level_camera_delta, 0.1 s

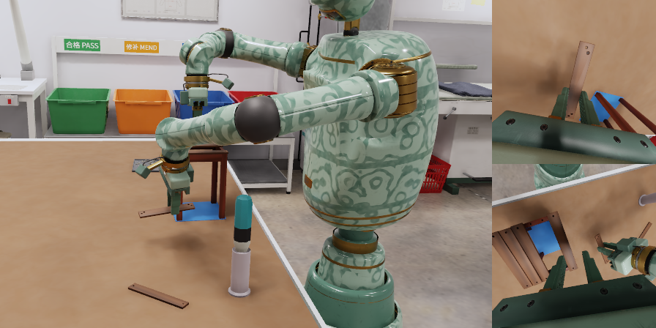R -115 335 1405, 5 98 -17, 16 -18 -97, 32. L -159 493 1264, -5 96 29, -39 -28 88, 21. Base. Camera 588, 1 28 96, 100 -5 0

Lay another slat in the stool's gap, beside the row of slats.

R503489486471516489500 L517451506531488500494 B500500500
